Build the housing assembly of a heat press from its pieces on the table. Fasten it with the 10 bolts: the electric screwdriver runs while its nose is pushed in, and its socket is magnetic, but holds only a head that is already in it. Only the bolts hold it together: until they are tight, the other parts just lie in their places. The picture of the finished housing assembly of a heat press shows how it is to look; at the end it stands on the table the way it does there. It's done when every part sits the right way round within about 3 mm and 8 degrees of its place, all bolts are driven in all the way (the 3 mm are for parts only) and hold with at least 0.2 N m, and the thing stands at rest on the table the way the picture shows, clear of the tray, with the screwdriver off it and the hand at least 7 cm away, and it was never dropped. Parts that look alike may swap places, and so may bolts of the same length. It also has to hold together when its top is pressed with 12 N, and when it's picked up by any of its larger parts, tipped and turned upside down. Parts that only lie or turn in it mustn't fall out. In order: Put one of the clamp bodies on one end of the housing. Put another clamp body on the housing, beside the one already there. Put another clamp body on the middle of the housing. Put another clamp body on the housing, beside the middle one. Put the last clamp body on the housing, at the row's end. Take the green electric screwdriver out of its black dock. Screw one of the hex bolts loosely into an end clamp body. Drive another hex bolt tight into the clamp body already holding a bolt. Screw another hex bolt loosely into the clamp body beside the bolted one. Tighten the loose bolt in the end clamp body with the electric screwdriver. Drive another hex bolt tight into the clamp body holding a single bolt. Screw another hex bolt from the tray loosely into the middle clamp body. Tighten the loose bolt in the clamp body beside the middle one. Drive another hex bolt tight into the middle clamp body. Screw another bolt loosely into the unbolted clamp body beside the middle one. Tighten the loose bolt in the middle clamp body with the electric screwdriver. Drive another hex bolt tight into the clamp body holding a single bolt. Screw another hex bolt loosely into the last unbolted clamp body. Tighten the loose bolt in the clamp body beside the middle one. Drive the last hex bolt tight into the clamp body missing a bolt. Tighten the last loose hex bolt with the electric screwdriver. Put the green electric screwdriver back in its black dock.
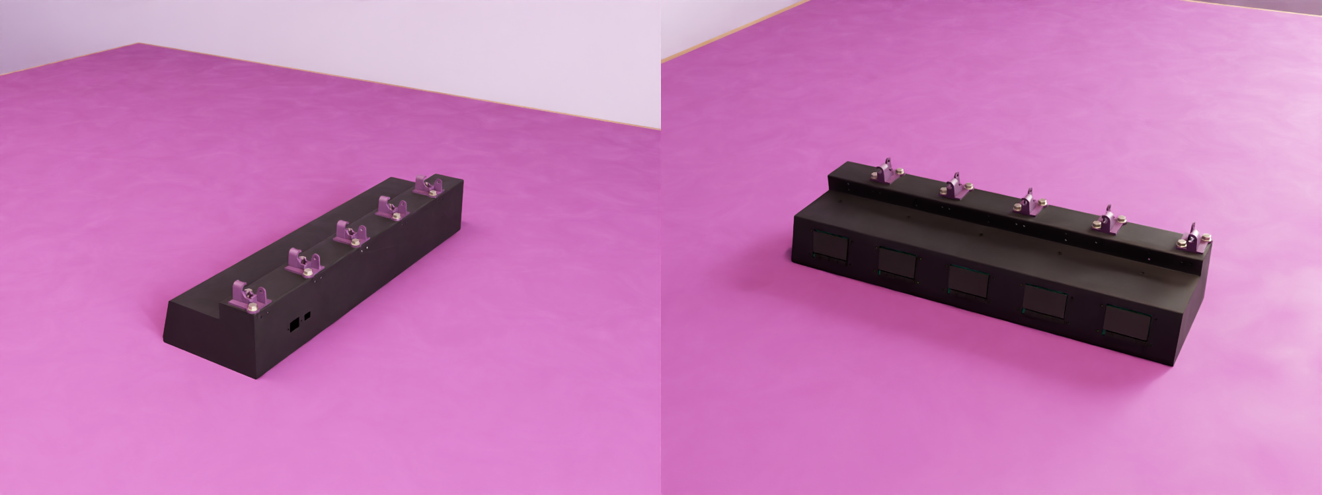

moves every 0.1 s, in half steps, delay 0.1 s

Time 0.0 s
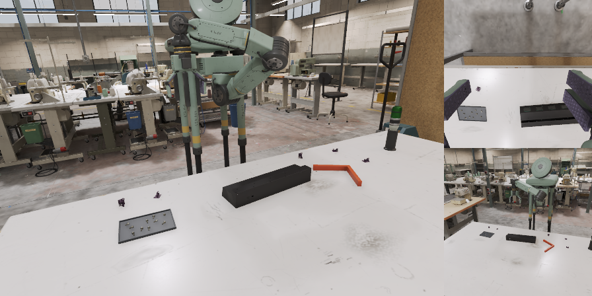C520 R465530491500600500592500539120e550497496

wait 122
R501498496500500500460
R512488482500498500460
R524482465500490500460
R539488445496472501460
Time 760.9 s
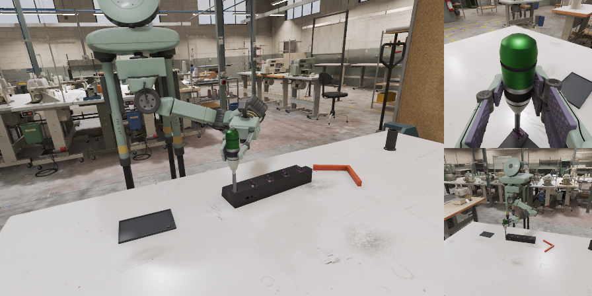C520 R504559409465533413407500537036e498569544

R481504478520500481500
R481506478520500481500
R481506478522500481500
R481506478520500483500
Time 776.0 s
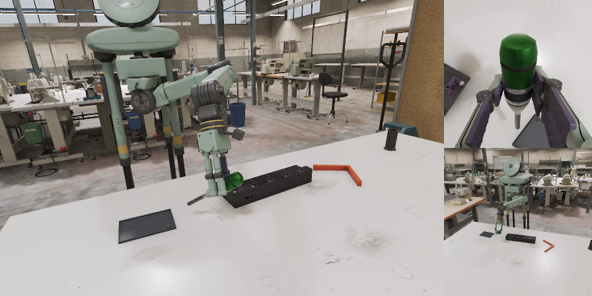C520 R496578392511592463461470413036e499513505

R493536493496450517500
R495534495499476508500
R496524499
R498508500
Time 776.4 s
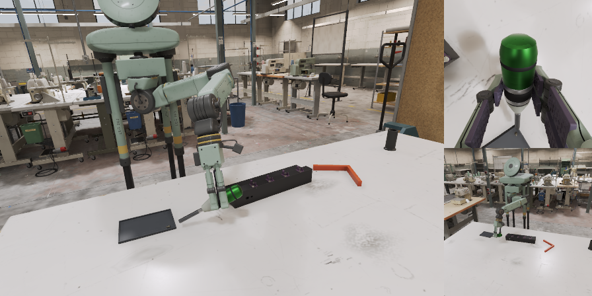C520 R494586390512593465491466406036e498515501

hold
hold
R500498500
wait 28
R494498501504498499500
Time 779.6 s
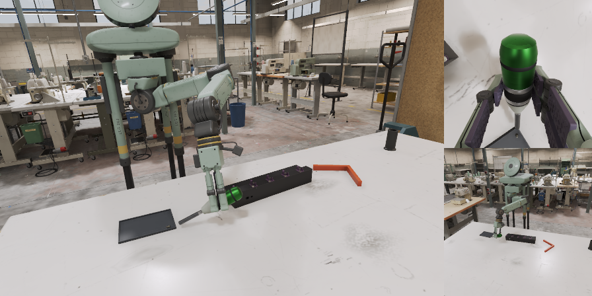C520 R494587390512593465491466406036e498516500

R482500500512494500500
R474502499518494502500
R474504499514496500500
R480504501
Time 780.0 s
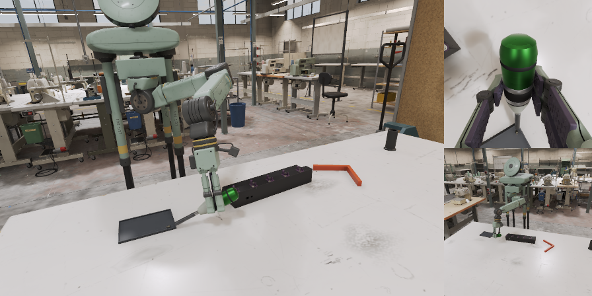C520 R491588390513595473494474404036e496515495

R488502502
R492502501
R494502501
hold
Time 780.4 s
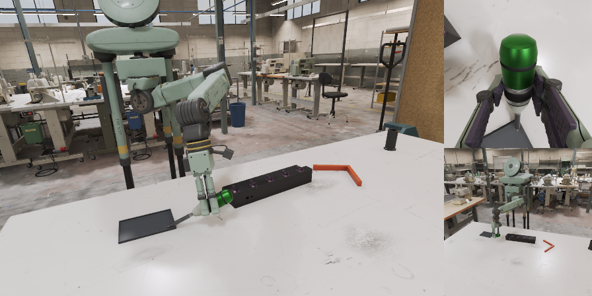C520 R488589390513596475495476403036e495515493

R498500502
R496500502
R496500499
R496498497
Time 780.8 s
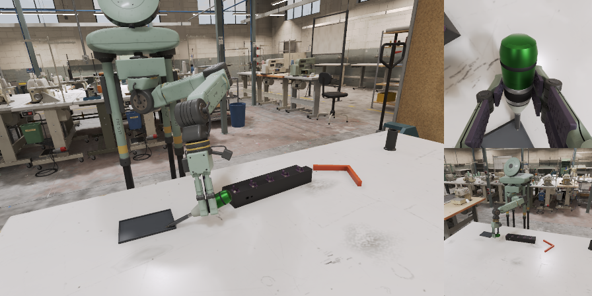C520 R487589391513596475495476403036e496515493

hold
R498498500
R496500501
R494500501
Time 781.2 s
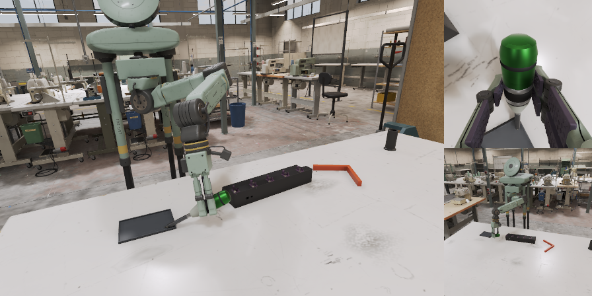C520 R486589390513596475495476403036e495515493

R492500501
R492500501
R490498501
R488498502
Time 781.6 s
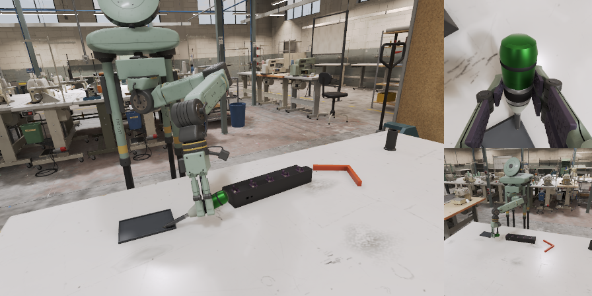C520 R485589390512596475495476403036e495515493

R486500502
R488500502
R490500501
R494500501
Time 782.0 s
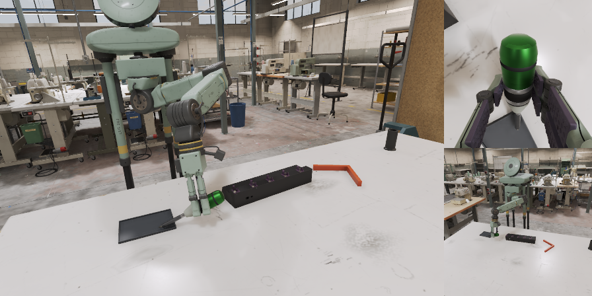C520 R482589391512596475495476403036e495514492

R500500500
R504500501
R508500501
R510500501
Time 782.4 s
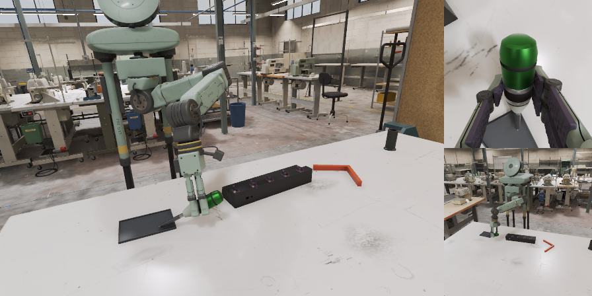C520 R481589391512596475495476403036e495514492

R508500501
hold
R502498500
hold
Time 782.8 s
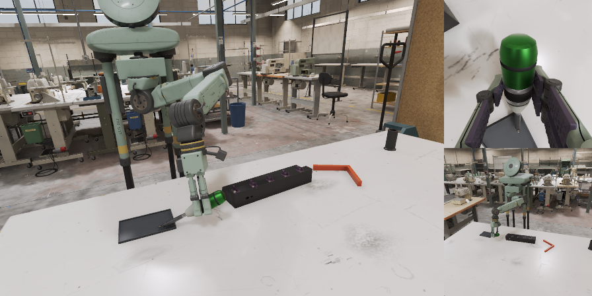C520 R483589391512596475495476403036e495515493

hold
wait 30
R496500501494504499500
R492502499486508498500
R490500501488506498500
